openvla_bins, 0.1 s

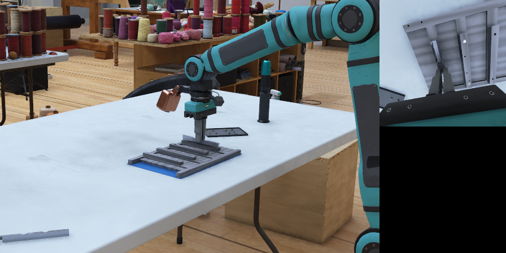R 33 36 1982, -1 97 24, -60 18 -77, 5. Base. Camera 572, 2 -97 -25

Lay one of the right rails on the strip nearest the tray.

128 129 128 128 128 128 0 128 128 128
